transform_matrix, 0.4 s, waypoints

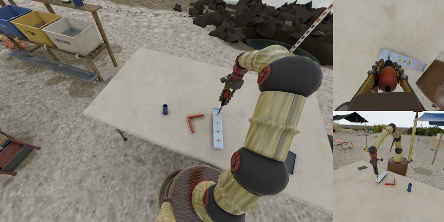R 614 -106 182, -21 2 -98, -90 -39 19, 31. Base. Camera 48 201 869, 52 8 -85, 16 -99 0
matrix: 0.375 -0.902 -0.212 0.614 -0.922 -0.387 0.017 -0.106 -0.097 0.189 -0.977 0.182; gripper: 0.031
base: 0.000 0.000 0.000

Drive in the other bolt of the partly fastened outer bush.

matrix: 0.531 -0.847 -0.031 0.594 -0.847 -0.531 0.015 -0.116 -0.029 0.019 -0.999 0.190; gripper: 0.015
